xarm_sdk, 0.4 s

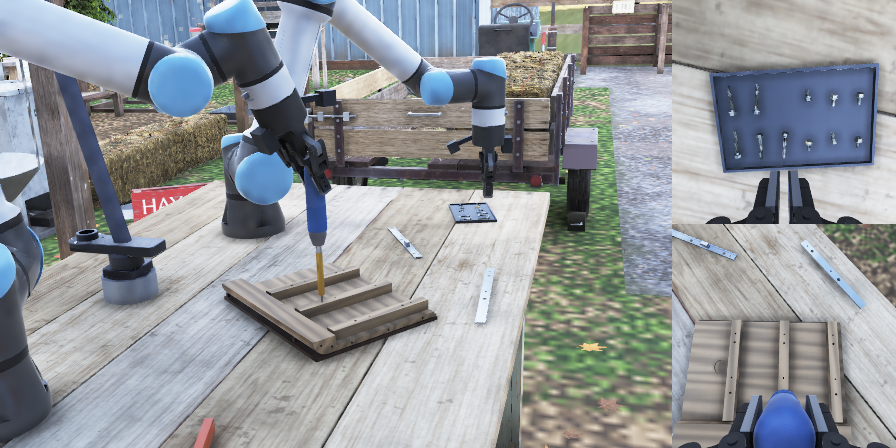R 391 -29 246, 26 34 -91, 80 -59 1, 32. L 578 627 70, 0 0 -100, -24 97 0, 6. Camera 804 -1100 524, -32 90 -30, 95 32 -5
right.set_servo_cartesian([390.8, -28.5, 246.1, 179.6, -25.1, 53.7])
right.set_gripper_position(314)
left.set_servo_cartesian([578.4, 626.7, 70.1, -179.8, 0.0, -166.4])
left.set_gripper_position(60)

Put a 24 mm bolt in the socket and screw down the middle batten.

right.set_servo_cartesian([390.1, -28.6, 239.2, 179.7, -25.1, 53.7])
right.set_gripper_position(220)
left.set_servo_cartesian([578.2, 626.9, 70.1, -179.8, 0.0, -166.4])
left.set_gripper_position(80)
